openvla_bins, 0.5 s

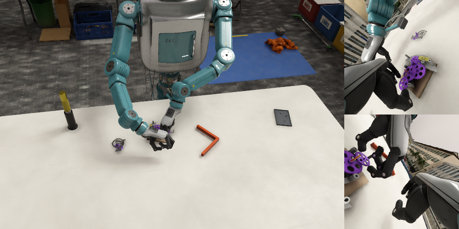R -33 163 1319, 27 87 40, 95 -17 -27, 10, tips 18 29 106, 18 64 107, 6 44 74. L -23 86 1424, 0 74 68, 48 -59 65, 23, tips 17 -20 107, 16 -73 108, 7 -43 73. Base. Camera 1876, 4 -69 -72

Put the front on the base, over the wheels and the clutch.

128 128 128 128 128 128 28 128 128 128 128 128 128 128 128 128 130 111 111 128 128 128 62 128 128 128 128 128 128 128 128 128 128 128 128
